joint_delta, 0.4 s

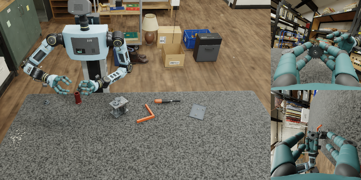R joints 22 49 -22 119 100 -52 124, 471 -78 251, 29 91 -31, 15 -36 -92, 56, tips 19 -36 131, 19 36 131, -19 36 131, -19 -36 131. L joints -11 13 -25 120 121 -12 -5, 467 5 234, 72 -62 31, -69 -67 26, 18, tips 19 16 129, 19 -18 130, -19 -17 129, -19 18 130. Torso joints 660. Base. Camera 1596 346 1146, -77 1 -63, 2 100 0

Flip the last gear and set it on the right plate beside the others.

R553600502476483375511503t500499500i500502500m500502500r500499500 L563560497487503447532485t499480490i500535479m500530483r500468482 B500500500
